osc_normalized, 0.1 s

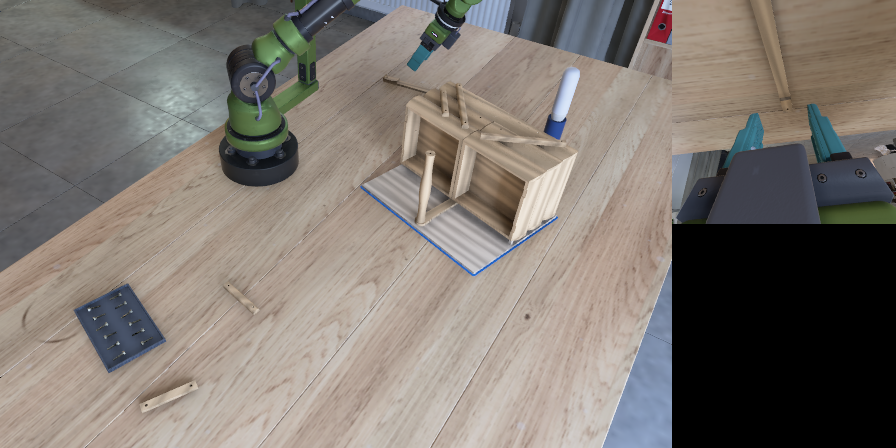R 126 472 845, -46 -4 -89, 9 -100 0, 56. Camera 708 -728 1533, -41 59 -69, 82 57 1

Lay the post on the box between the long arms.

[0.014, 0.002, -0.025, 0.000, 0.000, 0.000, -0.10]
